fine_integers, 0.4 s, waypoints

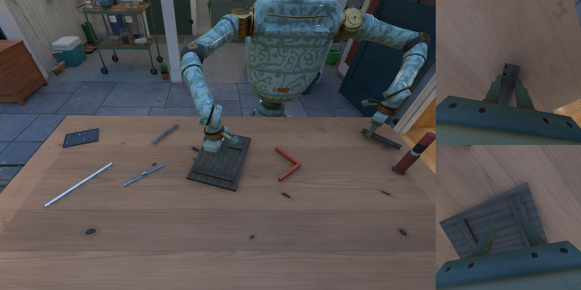R 582 -318 86, 0 21 -98, 89 -44 -9, 58. L 357 400 36, 0 0 -100, -68 73 0, 29. Base. Camera 1137 -340 690, -72 1 -69, 0 100 1
58237,-31776,8570,-25223,-15451,-1704,5773,35687,39964,3578,11552,-29209,-39,2902,0,0,0

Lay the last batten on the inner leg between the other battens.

54312,-24799,11608,-23435,-9092,-3110,5356,36239,35583,8545,10230,-29016,2428,0,-1,0,0
